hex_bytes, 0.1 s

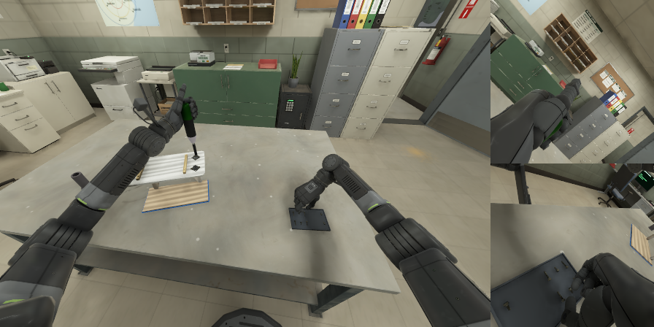R 241 594 390, 1 100 -4, -93 0 -38, 3, tips 18 34 107, 18 60 108, 7 43 74, -10 40 66, -21 39 60. L -153 217 574, 90 -6 43, 44 14 -89, 0, tips 65 -95 80, 22 -43 79, 5 -41 79, -11 -37 77, -29 -45 77. Base. Head 7 38. Camera 1378, 0 65 76, 100 1 0

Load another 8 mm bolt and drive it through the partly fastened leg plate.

800800800800800800F89800800800800800800800800800800800800800800800800800800800800800FE9800800800800800800800800800800800800800800800800800800800800
